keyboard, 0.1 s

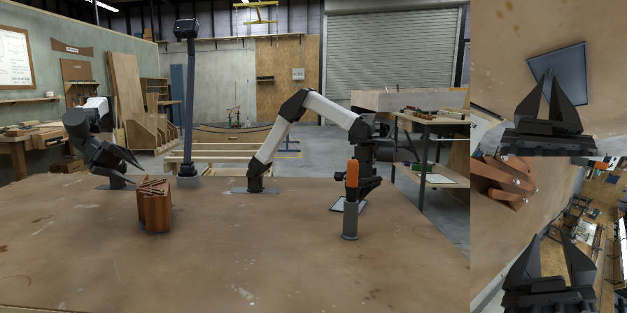R -279 232 878, 80 48 -37, 57 -80 20, 40. L 378 398 1036, 2 100 -1, -49 2 87, 16. Camera 419, -1 21 98, 100 3 0

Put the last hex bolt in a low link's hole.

-
